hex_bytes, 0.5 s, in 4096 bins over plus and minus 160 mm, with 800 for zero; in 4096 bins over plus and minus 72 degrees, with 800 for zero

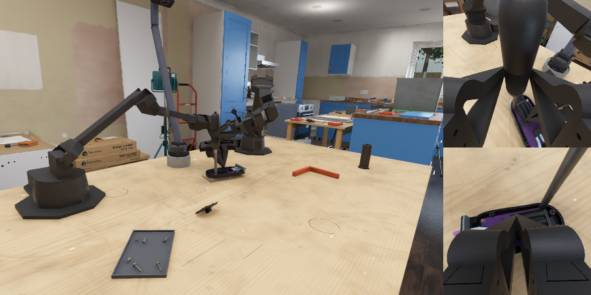R 19 292 936, 25 69 -68, -94 1 -33, 0. L -12 162 889, -91 42 4, 2 -4 100, 32. Camera 337, 1 23 97, 100 -4 0

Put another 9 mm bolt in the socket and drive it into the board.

800800800800800800FFF7EC83F7D381182C83396E
